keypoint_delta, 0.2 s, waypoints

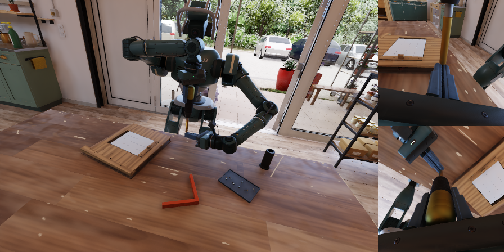R 26 280 704, -1 100 0, -84 -1 -54, 36. L 33 461 695, -84 17 51, 53 15 83, 2. Base. Camera 563, 4 51 86, 100 -8 0

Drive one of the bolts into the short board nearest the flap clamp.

R498500499474499483533501521 L499498499500497501505503508
